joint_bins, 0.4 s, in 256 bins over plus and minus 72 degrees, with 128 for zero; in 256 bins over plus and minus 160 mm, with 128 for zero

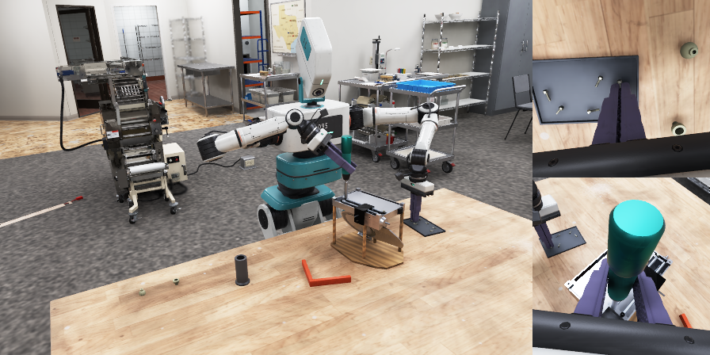R joints 97 61 -74 132 -97 60 32, 455 -92 302, 55 54 -64, 71 -71 1, 30. L joints 98 50 -117 106 -91 69 -36, 436 246 15, 0 0 -100, -100 3 0, 2. Torso joints 298. Base. Camera 1533 -942 768, -85 41 -34, 45 89 -5

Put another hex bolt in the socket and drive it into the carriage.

128 128 128 128 128 128 128 0 128 128 128 128 128 128 128 1 128 128 128 128
